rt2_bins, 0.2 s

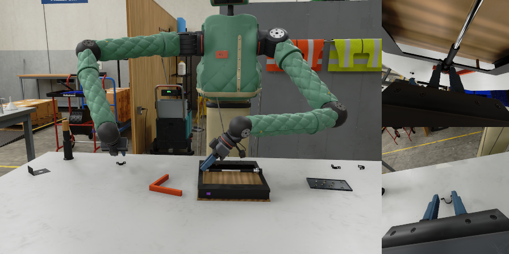R 555 -504 59, -76 -8 -64, -10 99 0, 31. L 727 -105 70, 3 -65 -76, 100 5 0, 21. Camera 1870 -38 475, -97 -10 -21, -10 99 0

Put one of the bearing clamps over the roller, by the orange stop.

0 128 128 128 128 128 128 184 128 128 125 128 128 128 255
